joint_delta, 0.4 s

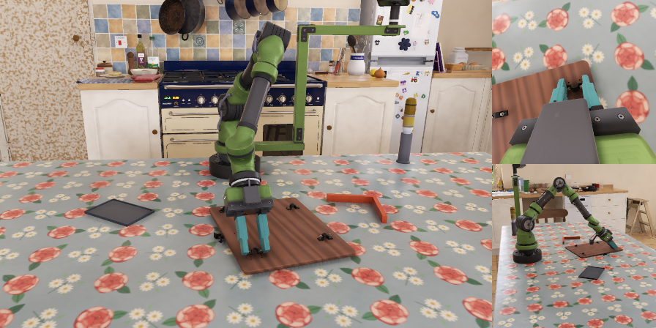R joints -24 45 -33 108 -54 -29 76, 550 4 28, 65 9 -75, 13 -99 0, 32. Camera 1259 -83 433, -95 9 -31, 9 100 1

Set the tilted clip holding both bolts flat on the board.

R505476506501455517525490
